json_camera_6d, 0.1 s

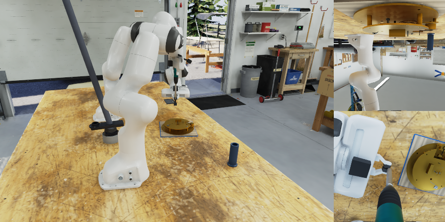R 62 -257 1541, 2 92 38, 31 36 -88, 30. L 60 -90 1620, -3 57 -82, 100 1 -3, 3. Camera 654, 0 -93 -37
{"right": {"position": [0.062, -0.257, 1.541], "rotation": [0.949, -0.139, 0.282, 0.314, 0.355, -0.881], "gripper": 0.030}, "left": {"position": [0.060, -0.090, 1.620], "rotation": [0.004, 0.821, 0.570, 0.999, 0.014, -0.028], "gripper": 0.003}}

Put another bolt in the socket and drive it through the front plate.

{"right": {"position": [0.062, -0.255, 1.542], "rotation": [0.949, -0.141, 0.281, 0.313, 0.352, -0.882], "gripper": 0.001}, "left": {"position": [0.060, -0.091, 1.620], "rotation": [0.005, 0.823, 0.568, 0.999, 0.014, -0.029], "gripper": 0.000}}
